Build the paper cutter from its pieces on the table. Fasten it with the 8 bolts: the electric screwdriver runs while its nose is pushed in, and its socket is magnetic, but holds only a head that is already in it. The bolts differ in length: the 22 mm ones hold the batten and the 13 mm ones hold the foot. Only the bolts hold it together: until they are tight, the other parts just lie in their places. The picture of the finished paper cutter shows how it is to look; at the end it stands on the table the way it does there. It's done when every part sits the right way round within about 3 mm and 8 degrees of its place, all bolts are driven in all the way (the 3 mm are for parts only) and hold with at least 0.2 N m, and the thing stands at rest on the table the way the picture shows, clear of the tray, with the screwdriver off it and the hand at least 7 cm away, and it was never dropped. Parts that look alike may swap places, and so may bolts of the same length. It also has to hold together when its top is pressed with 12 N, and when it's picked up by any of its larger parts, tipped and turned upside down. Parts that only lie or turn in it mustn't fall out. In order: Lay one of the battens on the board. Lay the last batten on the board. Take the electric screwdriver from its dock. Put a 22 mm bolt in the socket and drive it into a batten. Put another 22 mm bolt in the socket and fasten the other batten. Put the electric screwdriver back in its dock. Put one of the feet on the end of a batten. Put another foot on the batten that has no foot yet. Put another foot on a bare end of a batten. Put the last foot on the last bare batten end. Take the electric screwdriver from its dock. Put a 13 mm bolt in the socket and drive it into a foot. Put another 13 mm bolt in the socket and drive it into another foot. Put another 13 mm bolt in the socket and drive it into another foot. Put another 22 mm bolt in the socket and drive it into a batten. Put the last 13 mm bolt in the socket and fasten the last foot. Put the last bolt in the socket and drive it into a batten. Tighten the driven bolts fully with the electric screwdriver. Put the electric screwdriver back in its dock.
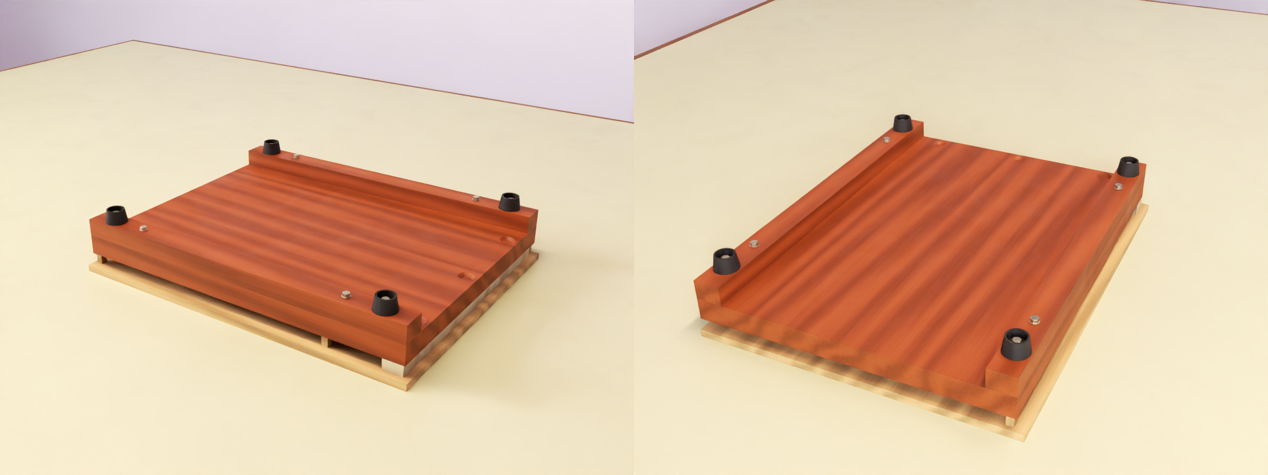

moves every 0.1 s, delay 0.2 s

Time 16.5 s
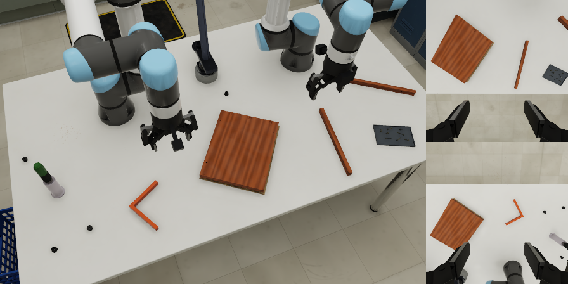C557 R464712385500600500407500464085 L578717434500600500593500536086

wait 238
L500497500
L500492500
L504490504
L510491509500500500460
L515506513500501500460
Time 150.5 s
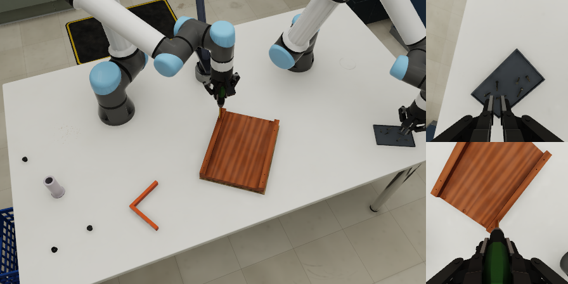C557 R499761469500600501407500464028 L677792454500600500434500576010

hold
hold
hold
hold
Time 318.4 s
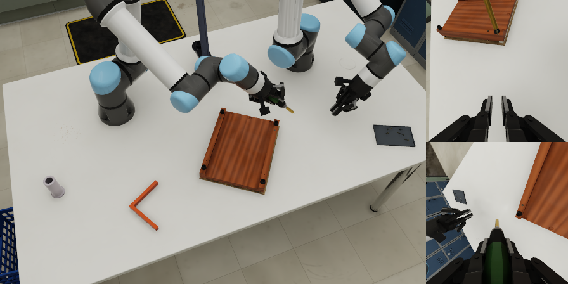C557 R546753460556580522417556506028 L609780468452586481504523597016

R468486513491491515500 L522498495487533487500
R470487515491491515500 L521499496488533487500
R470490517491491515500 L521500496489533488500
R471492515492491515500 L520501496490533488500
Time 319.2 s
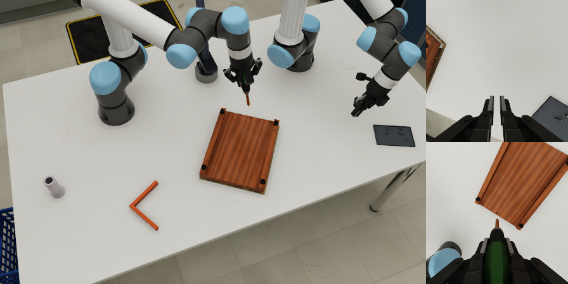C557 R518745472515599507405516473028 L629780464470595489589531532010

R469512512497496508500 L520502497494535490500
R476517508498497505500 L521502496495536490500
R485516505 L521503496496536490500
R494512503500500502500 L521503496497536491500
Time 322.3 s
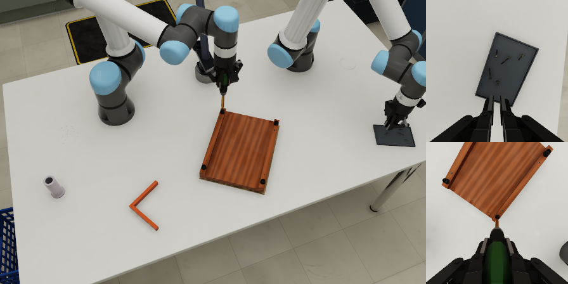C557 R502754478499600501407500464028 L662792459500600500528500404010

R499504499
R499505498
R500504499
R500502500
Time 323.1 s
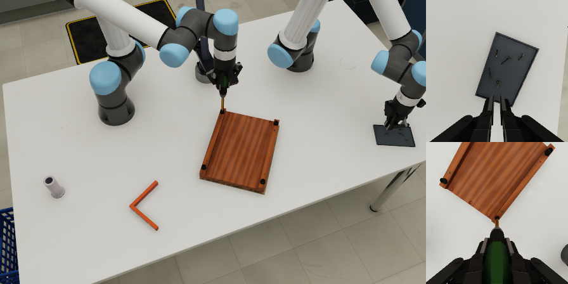C557 R501756478499600501407500464028 L662792459500600500528500404010

hold
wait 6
R500501500
R500502500
R500502500
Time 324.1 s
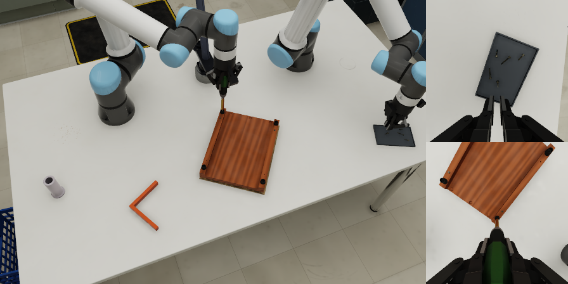C557 R501756478499600501407500464028 L662792459500600500528500404010

R500501500
R500501500
R500502500
R500502500
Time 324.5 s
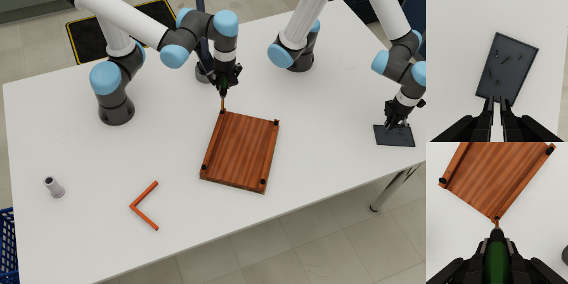C557 R501757478499600501407500464028 L662792459500600500528500404010

R500501500
R500500500
hold
hold
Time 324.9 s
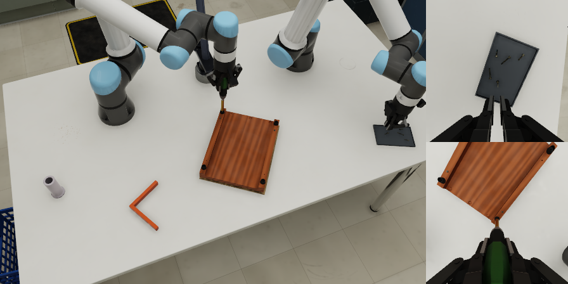C557 R501758478499600501407500464028 L662792459500600500528500404010

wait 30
R500502500
R501504500
R501505500
R500506500
hold
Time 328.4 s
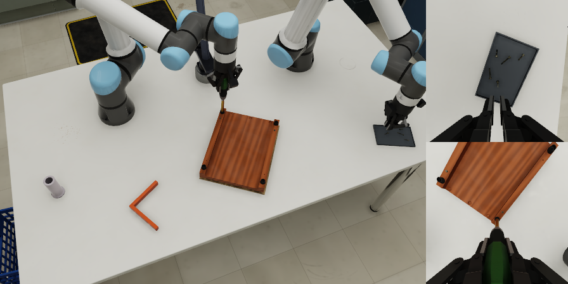C557 R502759478499600501407499464028 L662792459500600500528500404010

hold
hold
hold
hold
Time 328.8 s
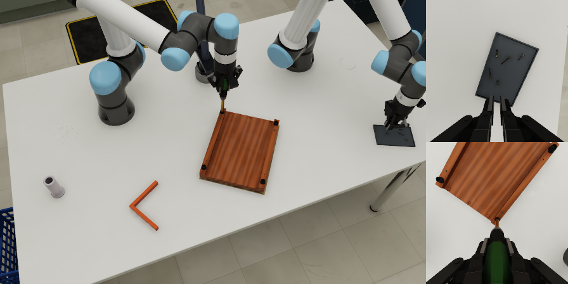C557 R502760477499600501407499464028 L662792459500600500528500404010

hold
hold
R500504500
hold
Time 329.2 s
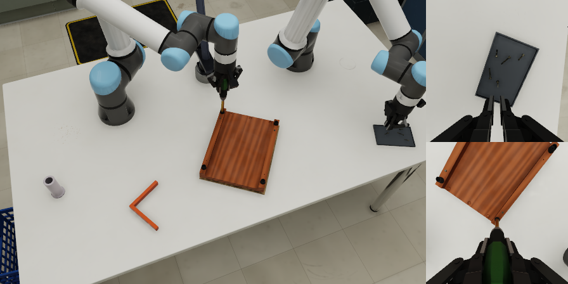C557 R502760477499600501407499464028 L662792459500600500528500404010

R499504500
R499505500
hold
L500501500
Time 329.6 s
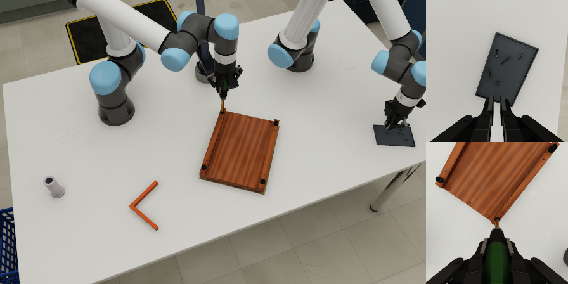C557 R502760477499600502407500464028 L662792459500600500528500404010

L502510499500497500500
L503520499500495500500
R500505500 L503522500500495500500
L503516500500496500500
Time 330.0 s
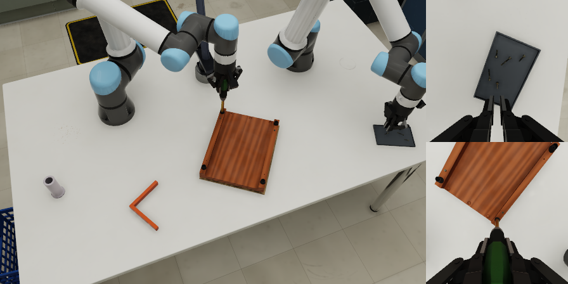C557 R502760477499600502407499464028 L662795459500600500530500405010

L502511500
L500508499
L500505500
L500503500
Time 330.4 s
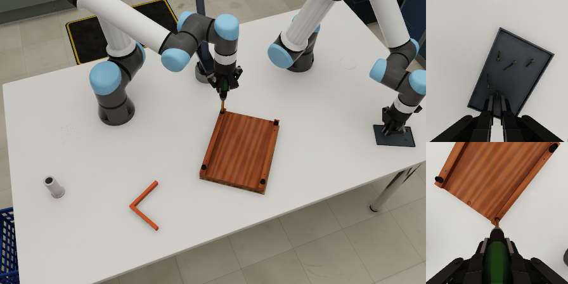C557 R502760477499600502407499464028 L663802459500600500535500406010

R499505500 L500502500
L500502500500500500490
hold
hold
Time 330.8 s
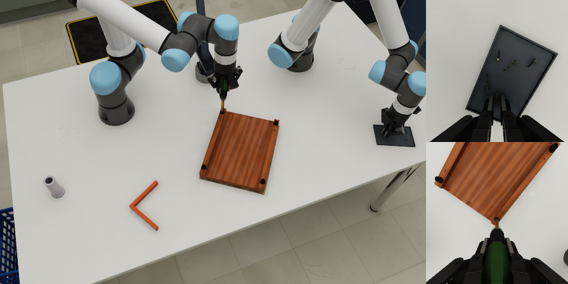C557 R502760477499600502407499464028 L663803459500600500535500406010

hold
hold
R500505500
hold
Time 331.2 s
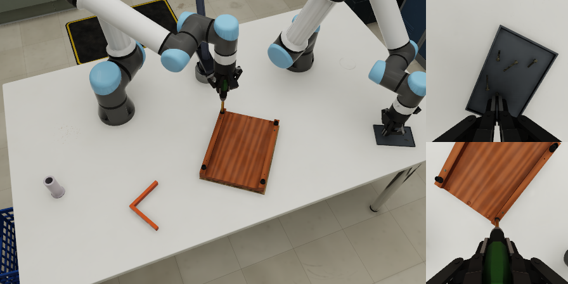C557 R502761477499600502407500464028 L663803459500600500535500406002

hold
hold
hold
hold
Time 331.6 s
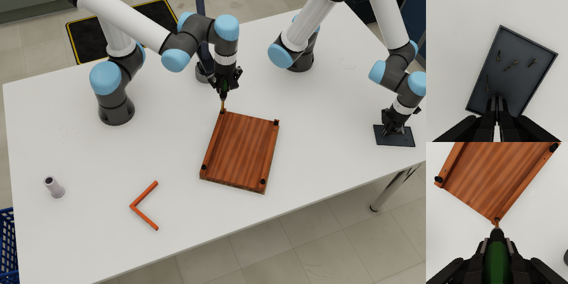C557 R502761477499600502407499464028 L663803459500600500535500406002

hold
R499505500
hold
hold
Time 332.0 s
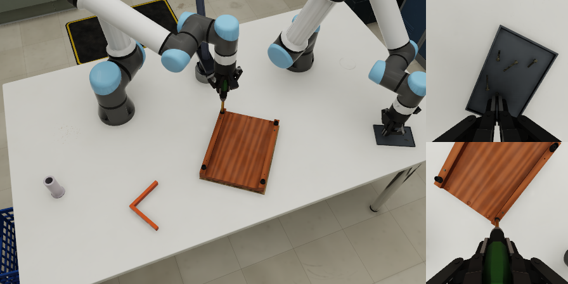C557 R502761477499600502407499464028 L663803459500600500535500406002

hold
hold
hold
R500505500
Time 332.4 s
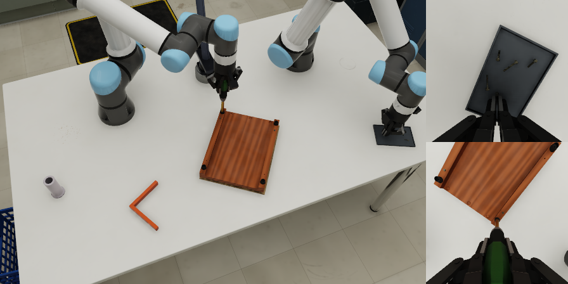C557 R502761477499600502407500464028 L663803459500600500535500406002

hold
hold
hold
hold
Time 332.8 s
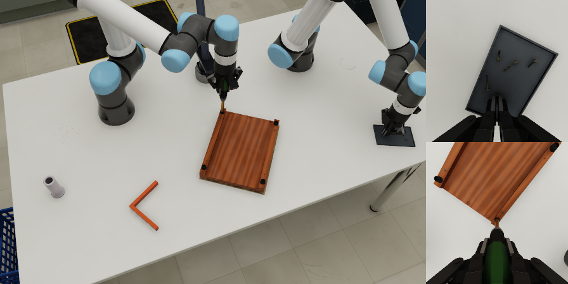C557 R502761477499600502407499464028 L663803459500600500535500406002

hold
hold
hold
hold
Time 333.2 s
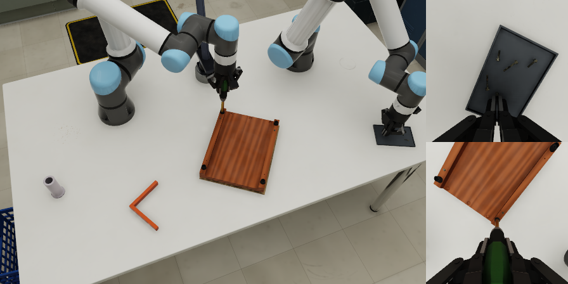C557 R502761477499600502407499464028 L663803459500600500535500406002

hold
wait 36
R499503501 L500498500
R499501501 L500493501
R500495501 L498484501500496500500
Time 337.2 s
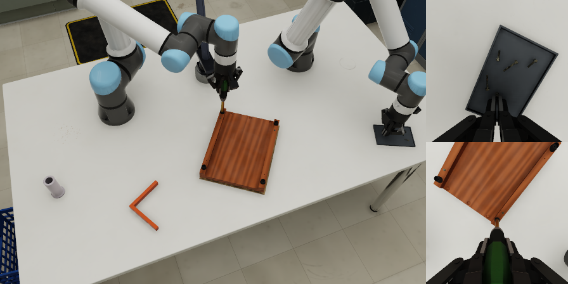C557 R502761477499600502407499464028 L663803459500600500535500406002

R500487501 L495475501500490501500
R504479498501501498500 L489473502499483503500
R513470493502502496500 L481476503499475506500
R523471489503504494500 L476482504500469507500
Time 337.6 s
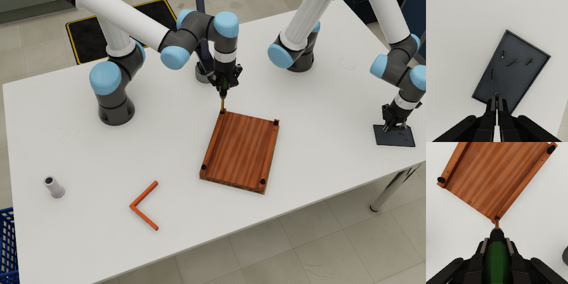C557 R502757478500600501407500464028 L661795459499600499545500410002

R530478486504506490500 L474487505501466508500
R533487484506508487500 L474491505501465509500
R533494482507509485500 L475493504502464509500
R531500482508509484500 L476496503503464509500
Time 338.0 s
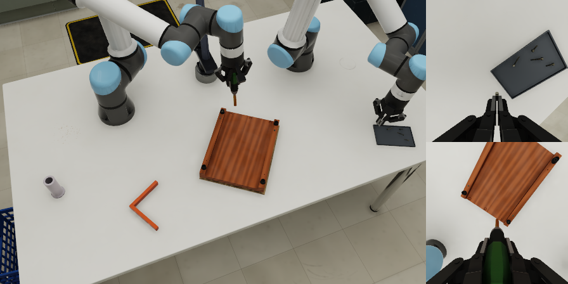C557 R512747473511599506405513471028 L651788461490599496580506441002

R529505483509510483500 L477498503504465510500
R529507484509510483500 L478500504504465510500
R530509484510510483500 L478499504505465510500
R533509485510509484500 L478499505506466511500
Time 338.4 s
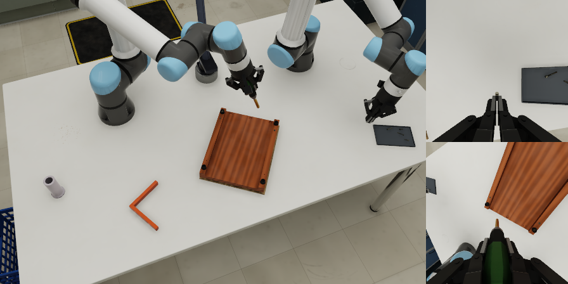C557 R526747465535592515408537488028 L641786462479598492598520491002

R535510487510508485500 L479499505507466511500
R537511487510507486500 L479500504509466511500
R539511487509506488500 L479501504510467511500
R538510489507505491500 L478501504510467512500
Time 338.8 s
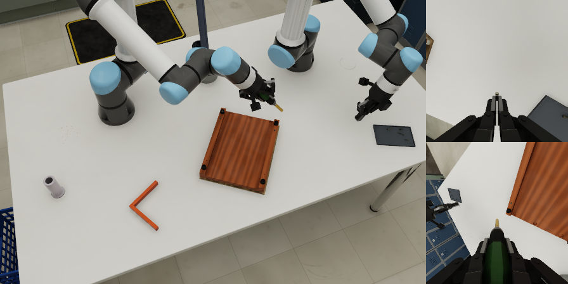C557 R541751459556580523417556506028 L631786464470595488584533543002

R533509493504503493500 L478501503510467512500
R526508497502502496500 L476501503511467512500
R517506500501501498500 L476499503512468512500
R509503501 L475500504513469513500
